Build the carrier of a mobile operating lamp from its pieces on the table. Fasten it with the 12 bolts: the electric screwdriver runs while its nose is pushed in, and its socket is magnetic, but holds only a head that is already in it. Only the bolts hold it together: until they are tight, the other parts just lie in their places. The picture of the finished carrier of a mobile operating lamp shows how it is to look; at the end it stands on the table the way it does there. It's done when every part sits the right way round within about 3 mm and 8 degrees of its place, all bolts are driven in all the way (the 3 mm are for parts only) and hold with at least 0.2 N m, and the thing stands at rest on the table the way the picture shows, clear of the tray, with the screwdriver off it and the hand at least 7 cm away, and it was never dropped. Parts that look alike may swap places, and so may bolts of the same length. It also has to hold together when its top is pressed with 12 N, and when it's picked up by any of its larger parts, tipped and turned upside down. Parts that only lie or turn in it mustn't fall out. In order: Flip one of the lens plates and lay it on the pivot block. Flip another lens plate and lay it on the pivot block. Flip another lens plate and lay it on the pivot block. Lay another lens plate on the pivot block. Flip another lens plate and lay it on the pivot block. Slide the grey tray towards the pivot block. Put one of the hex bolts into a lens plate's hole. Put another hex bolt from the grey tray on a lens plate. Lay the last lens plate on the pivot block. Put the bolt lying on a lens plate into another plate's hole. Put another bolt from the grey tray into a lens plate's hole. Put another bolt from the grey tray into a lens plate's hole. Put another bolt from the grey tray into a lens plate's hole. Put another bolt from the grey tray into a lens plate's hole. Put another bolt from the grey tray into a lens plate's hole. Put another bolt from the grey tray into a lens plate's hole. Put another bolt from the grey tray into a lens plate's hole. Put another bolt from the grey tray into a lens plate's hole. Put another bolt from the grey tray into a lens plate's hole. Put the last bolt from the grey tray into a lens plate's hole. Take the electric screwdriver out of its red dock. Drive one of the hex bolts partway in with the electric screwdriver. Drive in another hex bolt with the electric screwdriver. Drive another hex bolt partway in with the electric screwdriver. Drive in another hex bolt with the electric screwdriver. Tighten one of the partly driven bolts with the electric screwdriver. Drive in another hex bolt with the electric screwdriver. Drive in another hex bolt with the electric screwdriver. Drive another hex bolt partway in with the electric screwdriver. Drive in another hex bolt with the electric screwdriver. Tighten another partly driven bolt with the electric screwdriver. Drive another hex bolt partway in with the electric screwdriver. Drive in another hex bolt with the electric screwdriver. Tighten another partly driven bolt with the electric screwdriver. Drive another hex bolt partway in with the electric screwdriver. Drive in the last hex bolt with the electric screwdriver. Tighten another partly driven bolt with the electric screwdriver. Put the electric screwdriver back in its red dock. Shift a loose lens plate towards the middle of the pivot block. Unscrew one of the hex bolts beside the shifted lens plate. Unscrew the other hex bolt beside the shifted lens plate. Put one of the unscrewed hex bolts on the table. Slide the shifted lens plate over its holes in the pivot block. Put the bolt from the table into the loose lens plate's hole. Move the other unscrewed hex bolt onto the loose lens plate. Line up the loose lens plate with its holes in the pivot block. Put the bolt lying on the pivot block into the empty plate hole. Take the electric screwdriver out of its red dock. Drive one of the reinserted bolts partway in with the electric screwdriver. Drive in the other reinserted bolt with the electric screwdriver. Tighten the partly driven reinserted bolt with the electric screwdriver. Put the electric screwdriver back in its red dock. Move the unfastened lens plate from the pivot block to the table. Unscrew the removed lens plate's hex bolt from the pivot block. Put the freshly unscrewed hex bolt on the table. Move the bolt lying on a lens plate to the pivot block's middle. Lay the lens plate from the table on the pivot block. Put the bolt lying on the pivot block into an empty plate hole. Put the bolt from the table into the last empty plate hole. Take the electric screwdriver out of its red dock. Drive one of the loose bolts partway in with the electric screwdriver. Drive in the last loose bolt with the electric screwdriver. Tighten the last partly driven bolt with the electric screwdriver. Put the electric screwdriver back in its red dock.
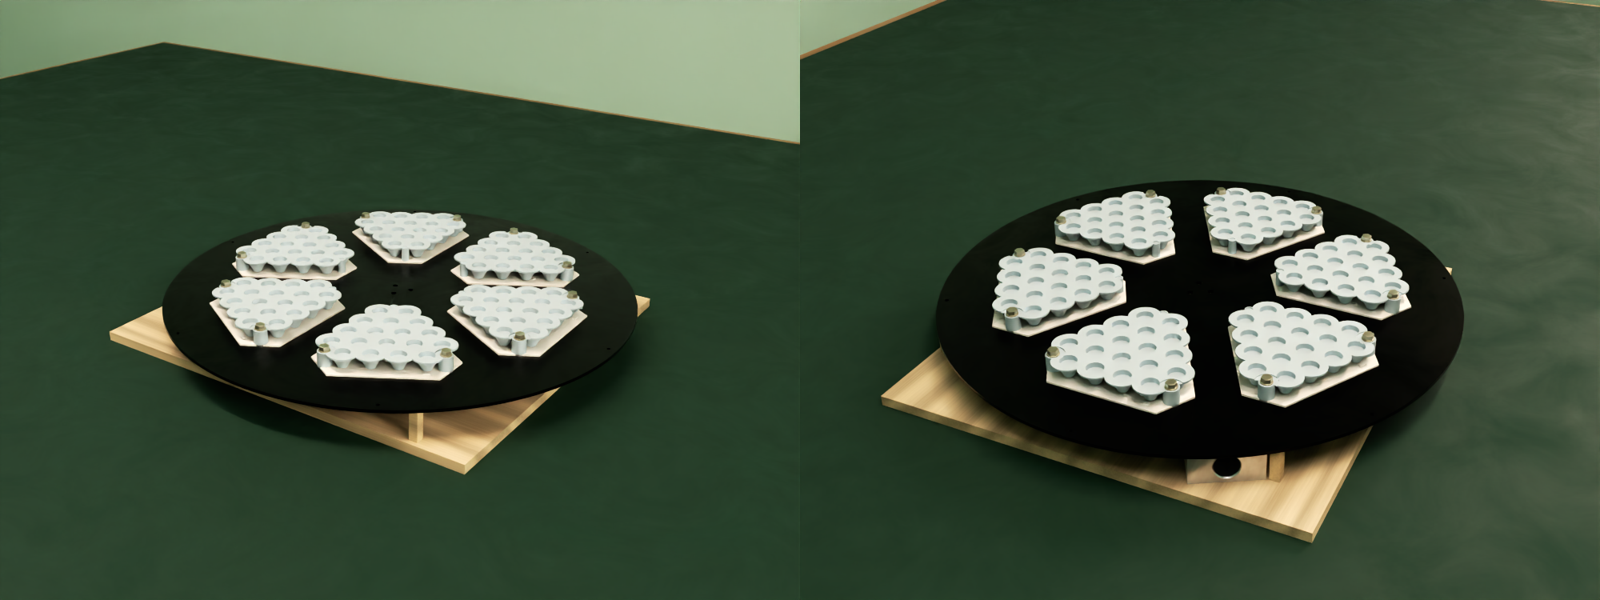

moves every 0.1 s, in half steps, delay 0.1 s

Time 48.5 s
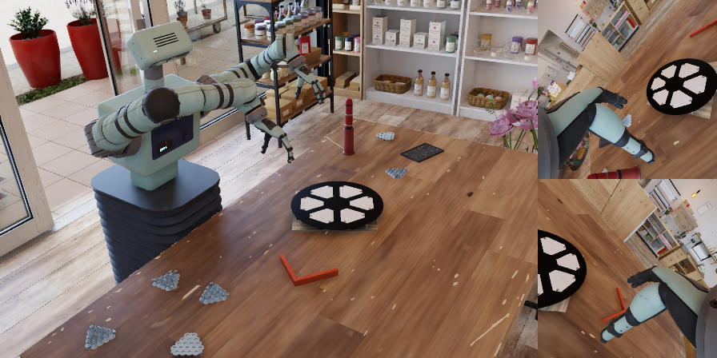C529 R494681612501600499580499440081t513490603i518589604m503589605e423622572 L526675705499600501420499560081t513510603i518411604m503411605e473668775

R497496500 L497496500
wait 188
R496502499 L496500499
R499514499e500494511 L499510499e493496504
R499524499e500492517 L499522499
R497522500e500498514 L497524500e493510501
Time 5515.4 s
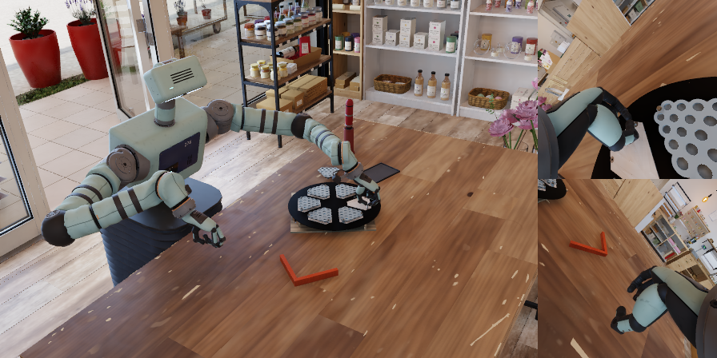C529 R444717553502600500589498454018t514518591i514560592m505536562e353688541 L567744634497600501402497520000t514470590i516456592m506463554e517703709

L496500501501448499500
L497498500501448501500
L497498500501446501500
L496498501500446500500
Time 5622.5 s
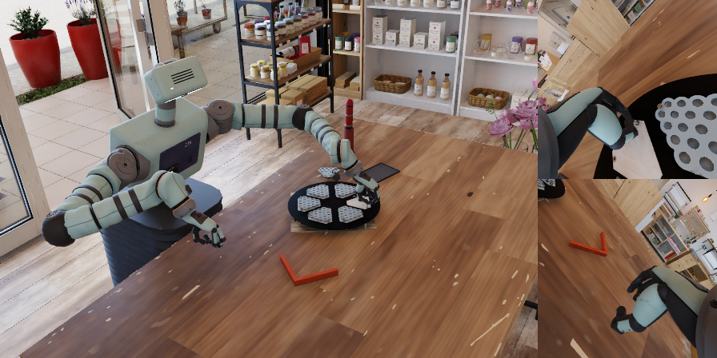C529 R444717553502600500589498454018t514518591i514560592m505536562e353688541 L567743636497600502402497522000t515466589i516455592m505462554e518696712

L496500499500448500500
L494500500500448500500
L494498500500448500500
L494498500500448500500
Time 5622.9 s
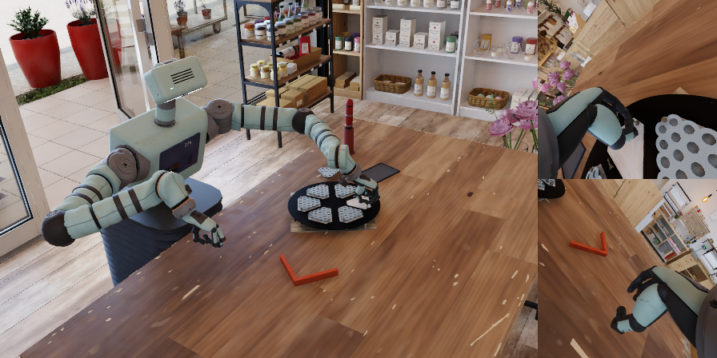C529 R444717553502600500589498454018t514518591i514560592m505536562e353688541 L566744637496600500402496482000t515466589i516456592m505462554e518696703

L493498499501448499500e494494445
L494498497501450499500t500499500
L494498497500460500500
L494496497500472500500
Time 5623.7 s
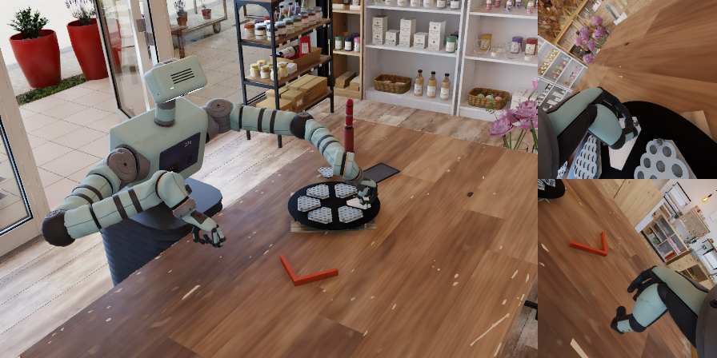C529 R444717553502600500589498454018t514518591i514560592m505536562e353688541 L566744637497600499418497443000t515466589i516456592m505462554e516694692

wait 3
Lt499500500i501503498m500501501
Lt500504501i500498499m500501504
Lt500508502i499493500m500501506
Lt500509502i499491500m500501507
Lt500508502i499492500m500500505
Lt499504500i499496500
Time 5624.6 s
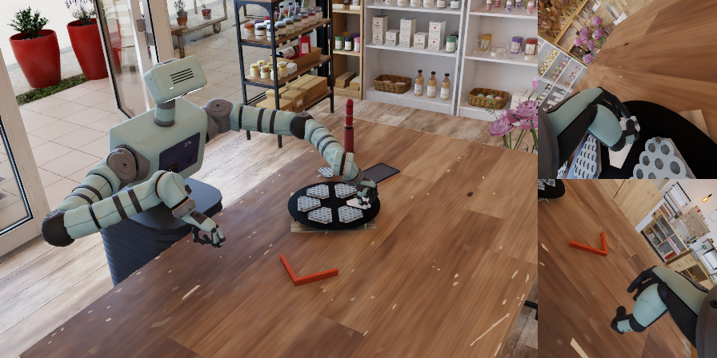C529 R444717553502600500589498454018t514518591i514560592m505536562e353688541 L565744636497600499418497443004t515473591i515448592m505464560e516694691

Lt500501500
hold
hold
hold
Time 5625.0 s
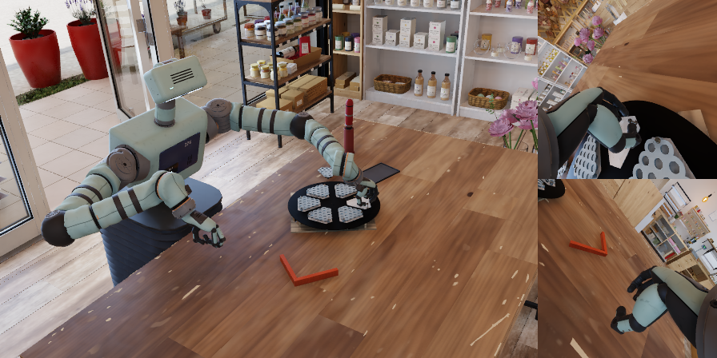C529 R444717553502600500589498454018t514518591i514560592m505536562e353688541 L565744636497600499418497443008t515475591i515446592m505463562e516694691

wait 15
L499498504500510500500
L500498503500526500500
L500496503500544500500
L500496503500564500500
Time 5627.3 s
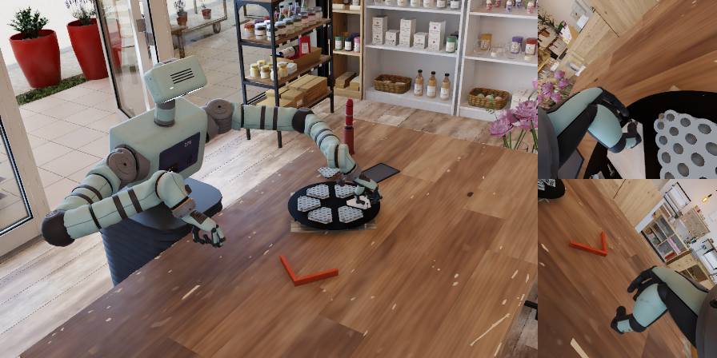C529 R444717553502600500589498454018t514518591i514560592m505536562e353688541 L567744636497600502402497518008t515475591i515446592m505463562e518696710

L499496501499576501500
L497496503499576501500
L499496501497576500500
L499496501497578500500
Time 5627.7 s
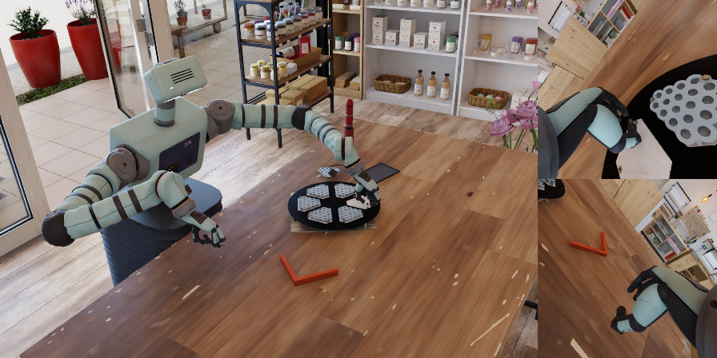C529 R444717553502600500589498454018t514518591i514560592m505536562e353688541 L567744634498600503428496570008t515475591i515446592m505463562e517697718

L500498503499566501500
L501498501499550501500
L500498500500532500500
hold
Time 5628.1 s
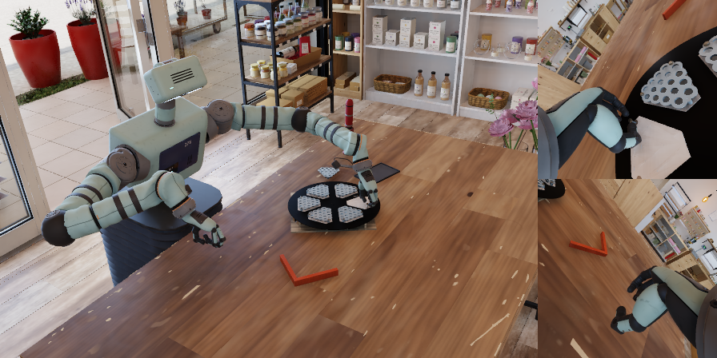C529 R444717553502600500589498454018t514518591i514560592m505536562e353688541 L567744634499600504461496592008t515475591i515446592m505463562e517699717

hold
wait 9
Lt500496500i501504500
L499496501t500495500i501505500
Li501505500
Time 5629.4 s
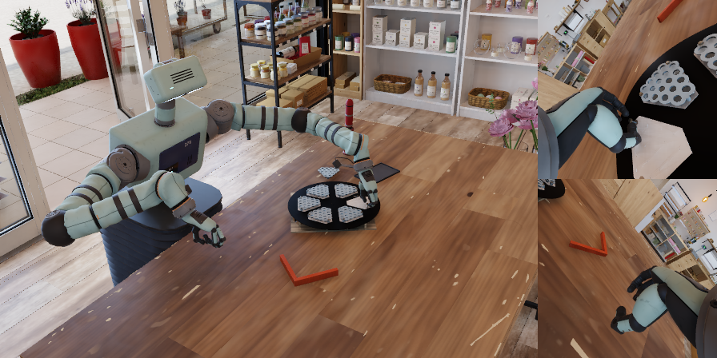C529 R444717553502600500589498454018t514518591i514560592m505536562e353688541 L567744634499600504461496592005t515474591i515448592m505463562e517700717

Lt500497500i501505500
Li500505500
Lt500498500i500505500
Lt500497499i500505499
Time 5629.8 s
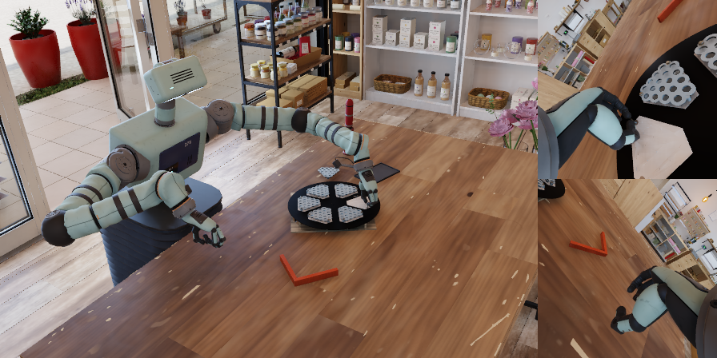C529 R444717553502600500589498454018t514518591i514560592m505536562e353688541 L567744634499600504461496592000t515470591i516453592m505463562e517699717

Lt500496499i500500499
L499498501t500500499i501502499
Lt500498499i501504498
Lt500497498i501506497m500500497
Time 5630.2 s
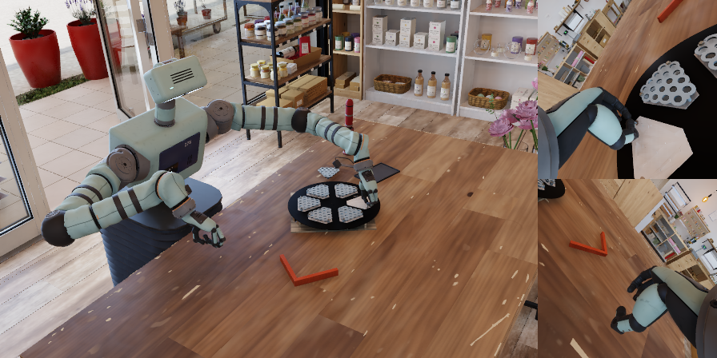C529 R444717553502600500589498454018t514518591i514560592m505536562e353688541 L567744634499600504461496592000t515469591i516454592m505463562e517700716

hold
hold
Lt501496498m500500497
hold
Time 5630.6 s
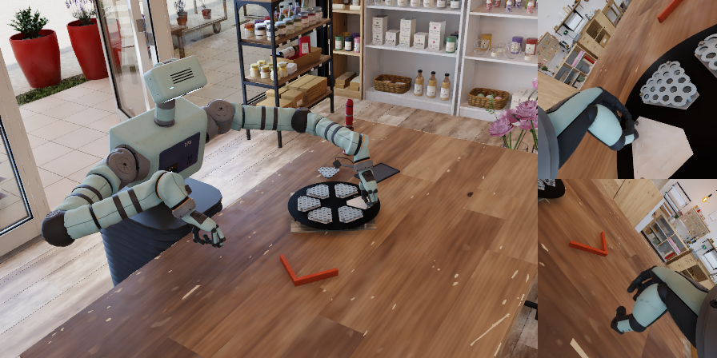C529 R444717553502600500589498454018t514518591i514560592m505536562e353688541 L567744634499600504461496592000t514469591i516455592m506463559e517700716

Lm500500497
Lm500500497
hold
L497498503500498500500m500500498
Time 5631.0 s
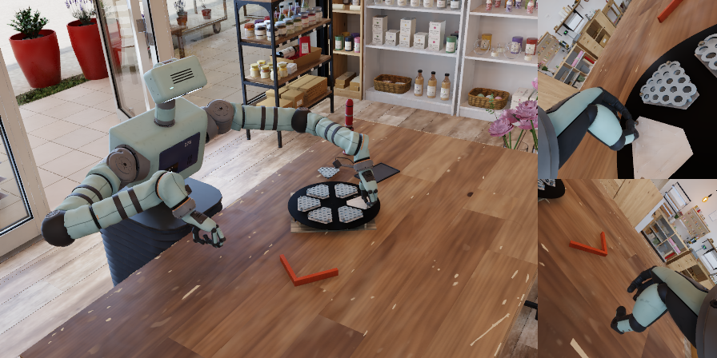C529 R444717553502600500589498454018t514518591i514560592m505536562e353688541 L567744634499600504461496592000t515469591i516455592m506463555e517700716

L497498503500488500500m500499499
L499498501500476500500e501490501
L497498503500462500500
L497498503499454499500
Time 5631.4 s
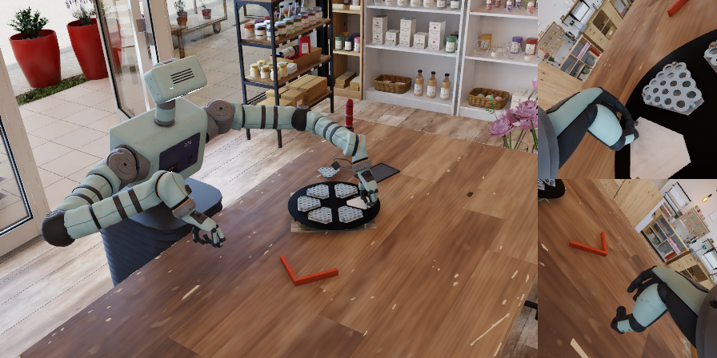C529 R444717553502600500589498454018t514518591i514560592m505536562e353688541 L567744634499600504445496584000t515469590i516454592m506462554e517697718

L497498503499450499500
L497498503500448500500
L497498503500448500500
L497498503500448500500
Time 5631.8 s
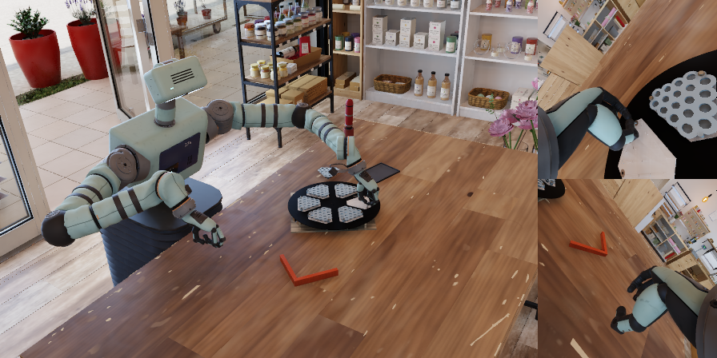C529 R444717553502600500589498454018t514518591i514560592m505536562e353688541 L567744635498600502418497557000t515469590i516454592m506462554e518695717

L496498501500450500500
L496498501500450500500
L496498501500448500500
L496498501501448499500
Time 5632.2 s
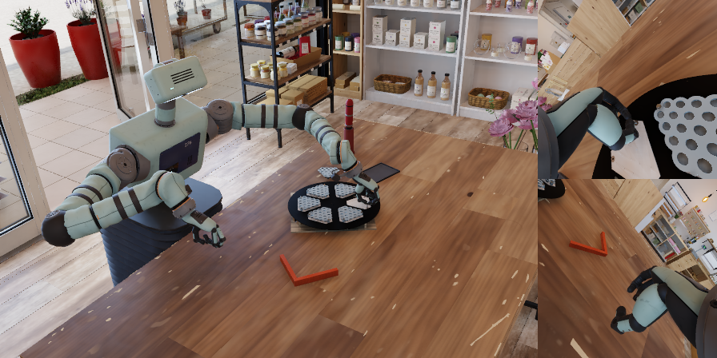C529 R444717553502600500589498454018t514518591i514560592m505536562e353688541 L567744636497600501402497521000t515469590i516454592m506462554e518695711

L496498501501448499500
L497498500500448500500
L496498501500448500500
L496498501500448500500
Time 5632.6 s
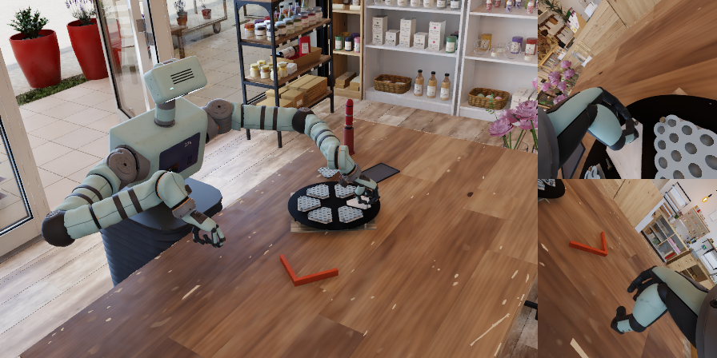C529 R444717553502600500589498454018t514518591i514560592m505536562e353688541 L566744636497600500402497481000t515469590i516454592m506462554e518695703

L497498500501450501500e494494445
L497498500501452501500
L496498501501460499500
L496498501501472499500t501497499
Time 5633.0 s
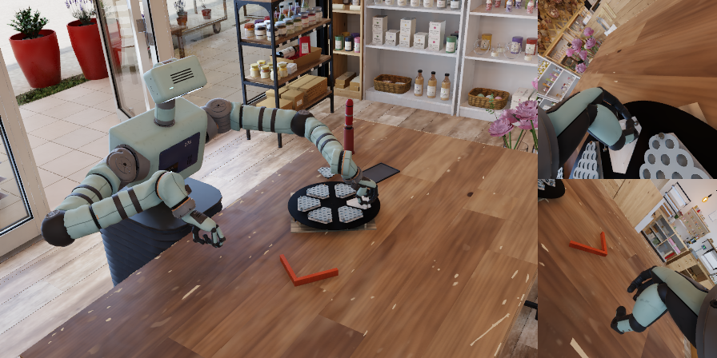C529 R444717553502600500589498454018t514518591i514560592m505536562e353688541 L565744637497600499414497448000t515469590i516455592m506462554e517694694

L497498500500486500500
hold
hold
hold
hold
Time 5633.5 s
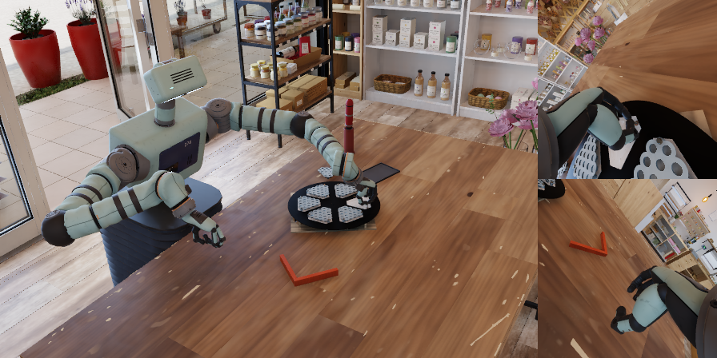C529 R444717553502600500589498454018t514518591i514560592m505536562e353688541 L565744637498600499418497443000t515469590i516454592m506462554e517694692

hold
Li501505498
Lt500499500i500502499
Lt500501500i500499500
hold
Lt500503500i500498500
Lt500503500i500497500
Lt500505500i499494500
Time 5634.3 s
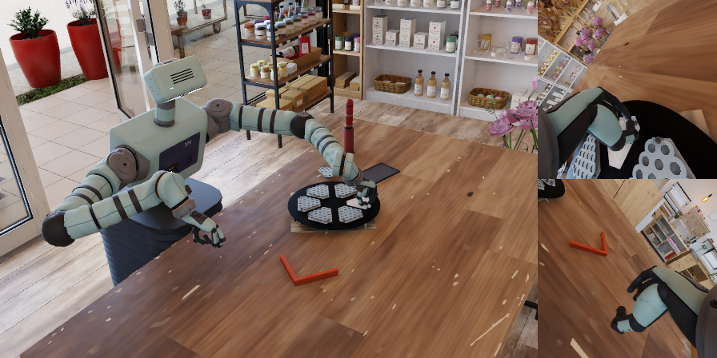C529 R444717553502600500589498454018t514518591i514560592m505536562e353688541 L565744636497600499418497443001t515471590i516452592m506462554e517694692

Li499493499m500501504
Li499495499m500500505
Lm500500505
Lm500500504
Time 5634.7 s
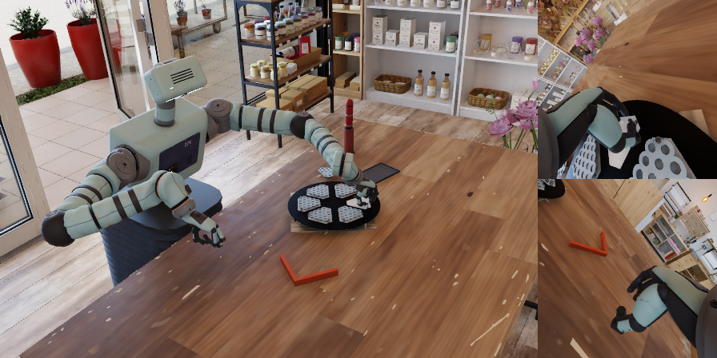C529 R444717553502600500589498454018t514518591i514560592m505536562e353688541 L565744637497600499418497443008t515474590i515446591m506463559e517694692

Lm500501503
Lm500501503
hold
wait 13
L499496501500510500500
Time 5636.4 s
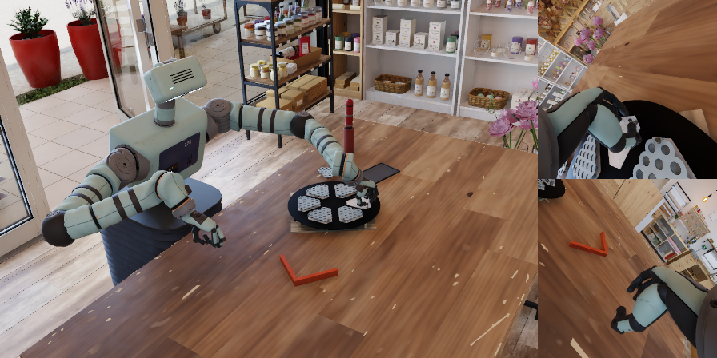C529 R444717553502600500589498454018t514518591i514560592m505536562e353688541 L565744637497600499418497443008t515475590i515446591m506464562e517694692

L499496501500524500500
L499496504500542500500
L500496503499562501500
L500496503499572501500
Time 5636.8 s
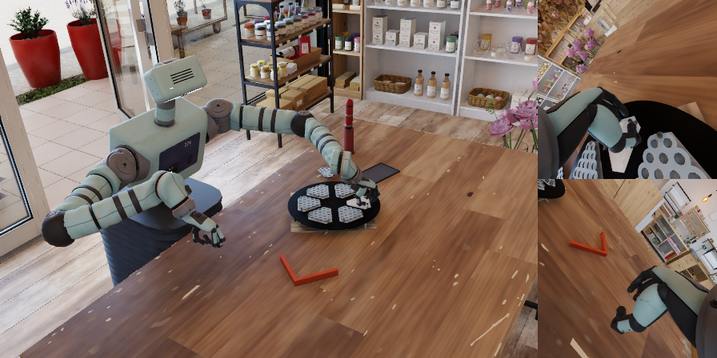C529 R444717553502600500589498454018t514518591i514560592m505536562e353688541 L566744636497600500406497465008t515475590i515446591m506464562e518695700

L500496503500574500500
L500496503500572500500
L500498503499572501500
L501498501499574501500
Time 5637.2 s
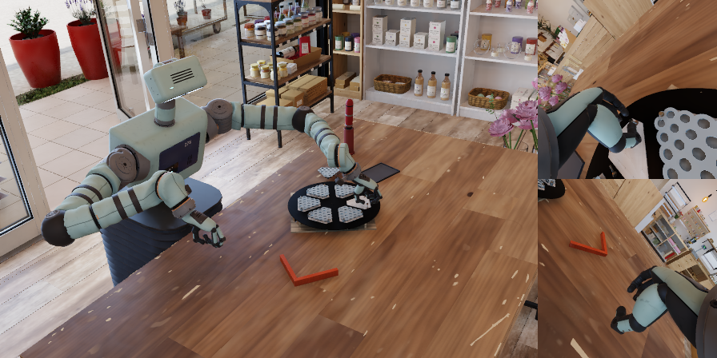C529 R444717553502600500589498454018t514518591i514560592m505536562e353688541 L567744636497600502402497520008t515475590i515446591m506464562e518696712

L500496500497574500500e497500531
L499496501497574500500
L499496501499572501500
L501496501499572501500
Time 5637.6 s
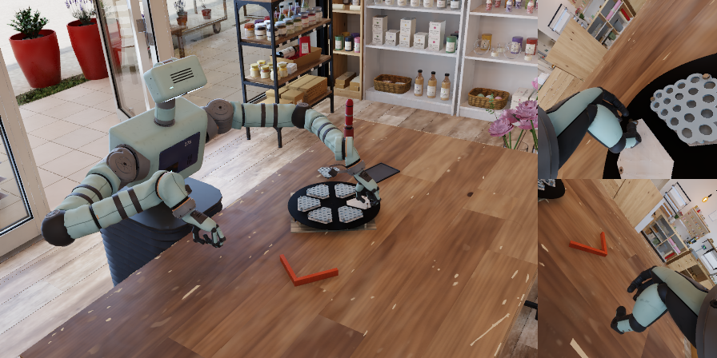C529 R444717553502600500589498454018t514518591i514560592m505536562e353688541 L567744635499600504429496570008t515475590i515446591m506464562e517696718

L500496500499572501500
L497498500500574500500
L497496500500574500500
L497496500499564501500
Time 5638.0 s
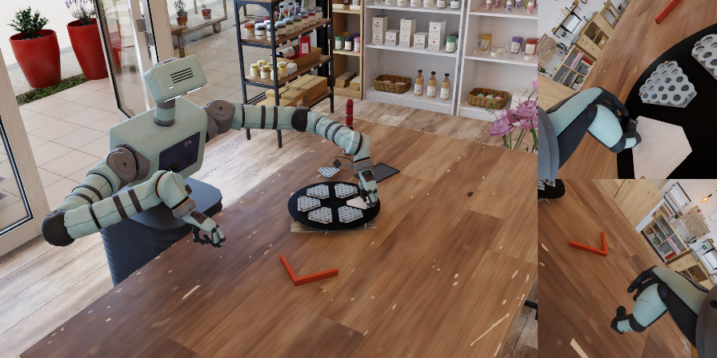C529 R444717553502600500589498454018t514518591i514560592m505536562e353688541 L567744634500600504477496597008t515475590i515446591m506464562e517700713

L497496500499548499500
L497498503499528499500
L497496503500512500500
L499496501
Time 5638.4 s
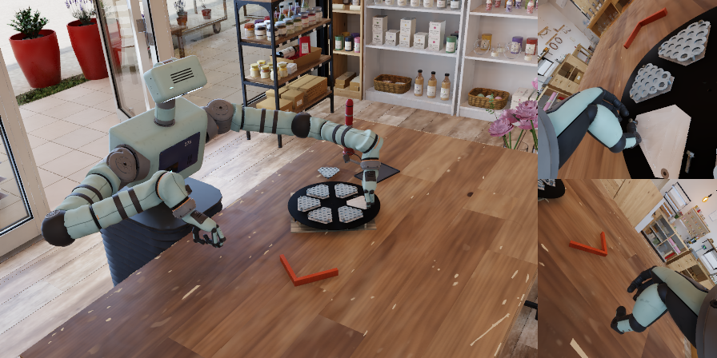C529 R444717553502600500589498454018t514518591i514560592m505536562e353688541 L566744633501600503508497600008t515475590i515446591m506464562e517701708

hold
hold
hold
hold
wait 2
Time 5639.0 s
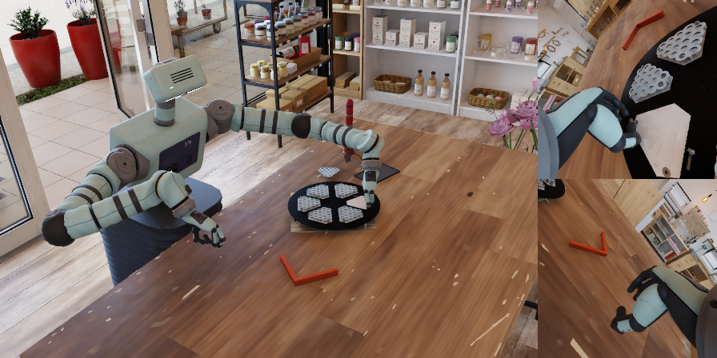C529 R444717553502600500589498454018t514518591i514560592m505536562e353688541 L566744633501600503509497600007t515475590i515446591m506464562e517701707

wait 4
Lt500496500i501504500
Li501505500
hold
Li500505500
Lt500499500i500505500
Lt500498500i500505500
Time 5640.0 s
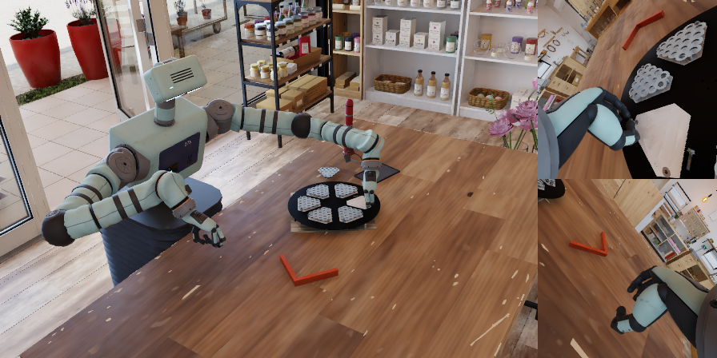C529 R444717553502600500589498454018t514518591i514560592m505536562e353688541 L566744633501600503509497600001t515471590i515452592m506464562e517701707

Lt500497500i501505500
Lt500496500i500499500
L497496503t500496500i500499500
Lt500501500i500501500
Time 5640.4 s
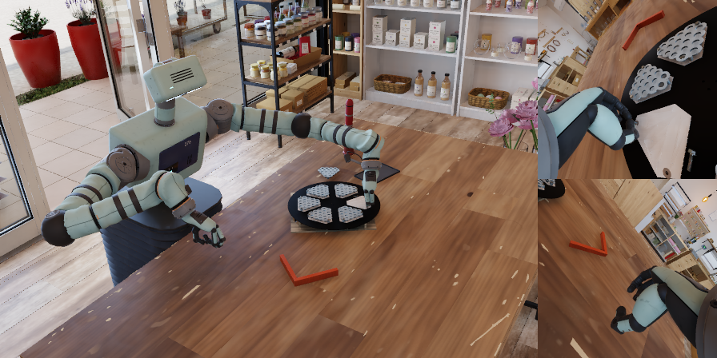C529 R444717553502600500589498454018t514518591i514560592m505536562e353688541 L566744633501600503509497600000t515468591i516454592m506464562e517701707

Lt500499499i500504499m500500499
Lt500498498i501506497m500500497
hold
Lm500500497
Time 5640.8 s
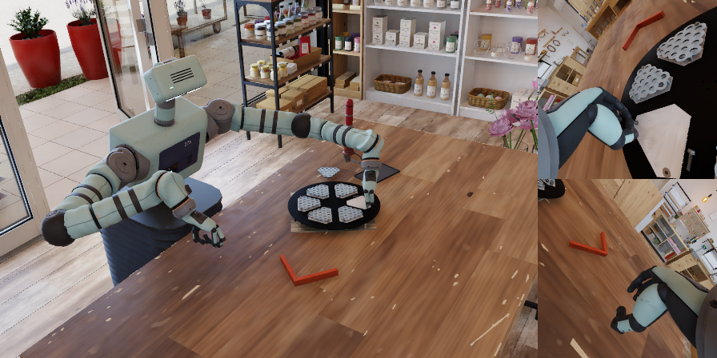C529 R444717553502600500589498454018t514518591i514560592m505536562e353688541 L566743633501600503509497600000t515468590i516454592m506464561e517701707

Lm500500497
Lt501496498i501505498
Lm500500497
hold
Lm500500497
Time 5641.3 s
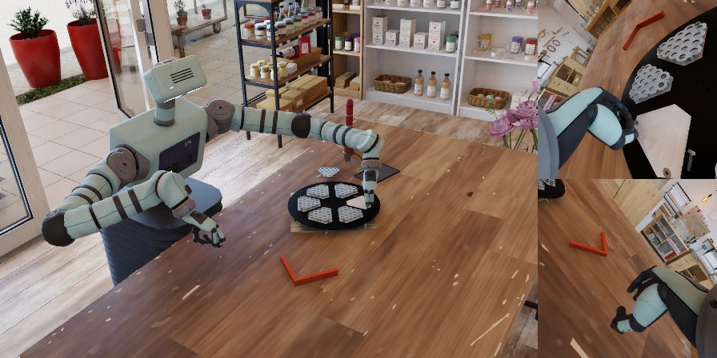C529 R444717553502600500589498454018t514518591i514560592m505536562e353688541 L566743633501600503509497600000t515468590i516455592m506463556e517701707

hold
L497498503m500499498
hold
L497498503500496500500
L497498503500484500500
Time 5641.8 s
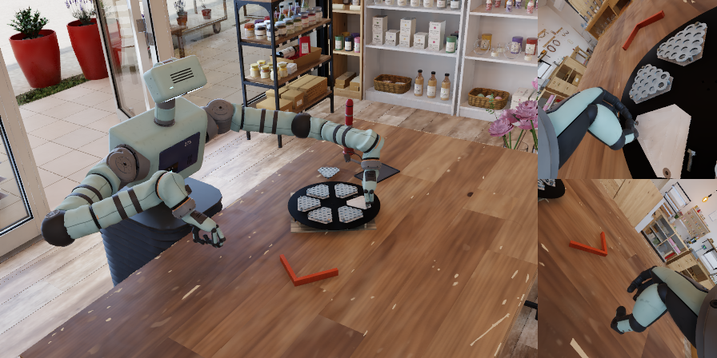C529 R444717553502600500589498454018t514518591i514560592m505536562e353688541 L566743633501600503508497600000t515468590i516455592m506463554e517701708

L497500503500472500500
L497500503500460500500
L499500504500450500500
L499500504500446500500
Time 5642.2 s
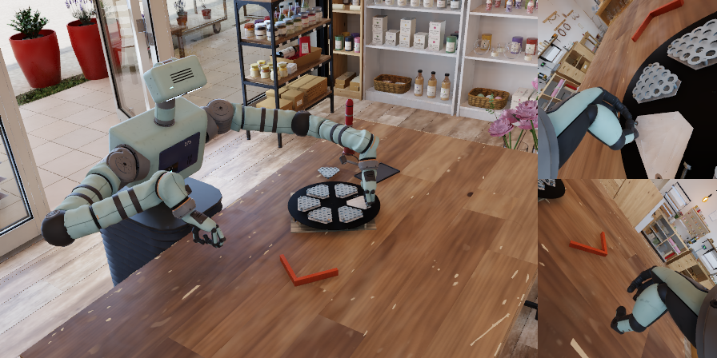C529 R444717553502600500589498454018t514518591i514560592m505536562e353688541 L566744633500600504483496598000t515468590i516455592m506463554e517700714

L497500503500446500500
L499498504499448499500
L497498506499448499500
L496500504500446500500
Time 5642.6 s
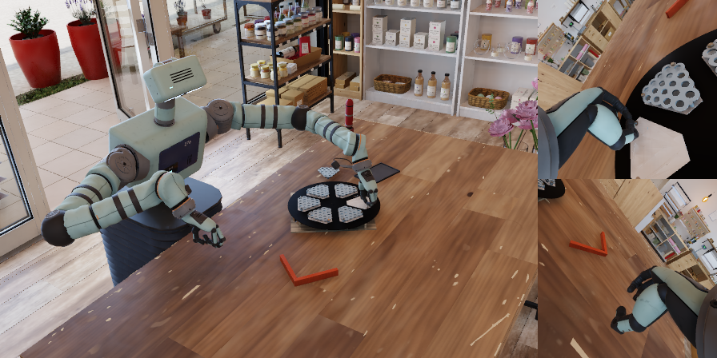C529 R444717553502600500589498454018t514518591i514560592m505536562e353688541 L567744634499600503445497584000t515468590i516454592m506463554e517696718

L497500503500446500500
L497500503500446500500
L497500503500446500500
L497500503500446500500
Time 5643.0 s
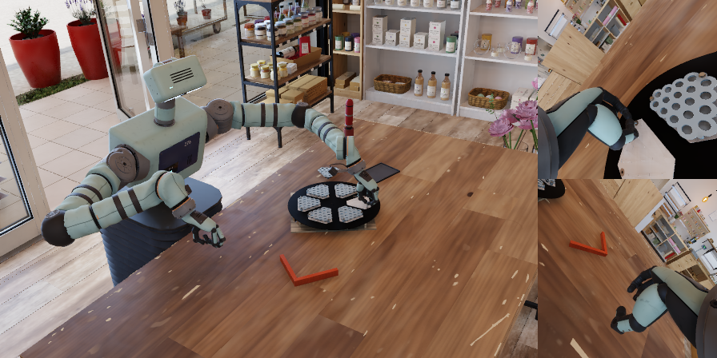C529 R444717553502600500589498454018t514518591i514560592m505536562e353688541 L567744635497600502416497555000t515468590i516454592m506463554e518695716

L496498501501446499500e503494466
L496498501501446499500
L499498501500446500500
L499498501500446500500
